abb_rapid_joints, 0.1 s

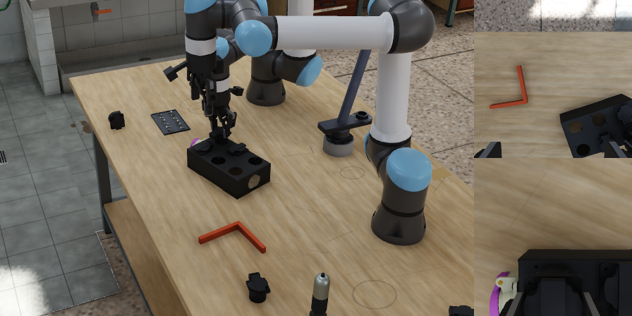R joints 28 5 119 119 90 9, 387 -93 881, -7 -3 -100, -33 94 0, 49. L joints 15 6 81 87 90 15, 541 148 1124, 0 0 -100, 0 -100 0, 85. Camera 1084 1538 1946, -35 -76 -55, -91 41 2
T_ROB_R: MoveAbsJ [28.1,4.9,118.8,119.1,89.8,8.9], vmax, fine, tool0;
T_ROB_R: g_MoveTo 49.0;
T_ROB_L: MoveAbsJ [15.4,6.0,81.2,87.3,90.0,15.5], vmax, fine, tool0;
T_ROB_L: g_MoveTo 85.4;

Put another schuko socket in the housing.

T_ROB_R: MoveAbsJ [28.3,3.8,121.4,123.5,90.3,9.2], vmax, fine, tool0;
T_ROB_R: g_MoveTo 35.2;
